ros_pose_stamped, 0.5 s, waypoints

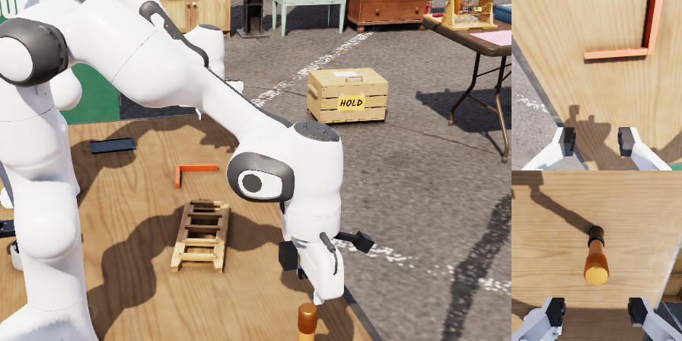R 482 -623 272, 3 0 -100, 0 -100 0, 60. L 549 444 169, 0 0 -100, -97 25 0, 40. Camera 111 -1511 940, 26 86 -43, 96 -28 2
right_pose: {position: {x: 0.4816, y: -0.6233, z: 0.2716}, orientation: {x: 1.000, y: 0.000, z: 0.013, w: 0.000}}
right_gripper: {position: 0.0600}
left_pose: {position: {x: 0.5493, y: 0.4436, z: 0.1690}, orientation: {x: 0.611, y: -0.792, z: 0.001, w: 0.002}}
left_gripper: {position: 0.0405}

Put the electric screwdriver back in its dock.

finished: true
